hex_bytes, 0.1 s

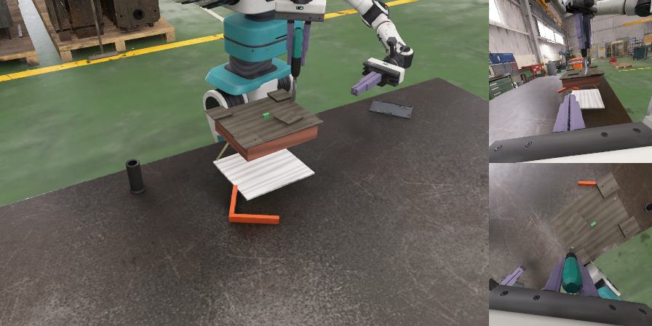R 146 487 1154, 0 100 -1, -98 0 19, 27. L 351 617 1223, -73 14 -66, -67 1 74, 2. Base. Camera 802, 0 59 81, 100 0 0

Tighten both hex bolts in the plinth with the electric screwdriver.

7FF81A802800800800DE8800800800800800800FFC800800800
